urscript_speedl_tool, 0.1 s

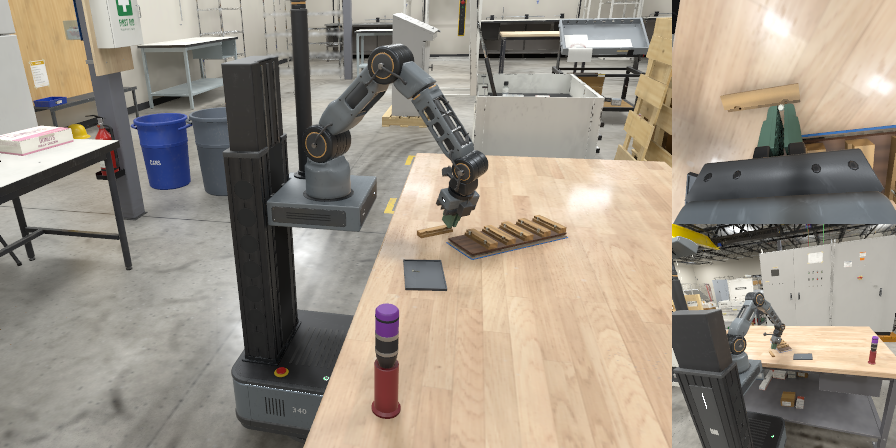R 305 570 1385, -15 92 35, 92 0 40, 6. Base. Camera 616, -1 38 92, 100 3 0

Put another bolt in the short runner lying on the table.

speedl(in_tool([-0.001, 0.003, 0.004, 0.00, 0.00, 0.00]), a=5)
rq_move(255)
set_base([0.000, 0.000, 0.00])
